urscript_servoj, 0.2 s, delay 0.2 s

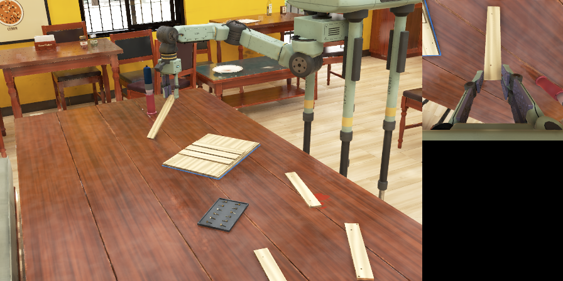R joints 63 107 -87 82 -74 94 -13, 764 -195 150, 1 1 -100, 55 -84 0, 35. Torso joints 590. Base. Camera 1301 1536 690, -35 -85 -39, -92 40 -5
servoj([1.0994, 1.8614, -1.5179, 1.4370, -1.2850, 1.6470, -0.2194])
rq_move(181)
set_torso([0.590])
set_base([0.000, 0.000, 0.0000])

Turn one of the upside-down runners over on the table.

servoj([1.1956, 1.7963, -1.5724, 1.5779, -1.3478, 1.5660, -0.1959])
rq_move(201)
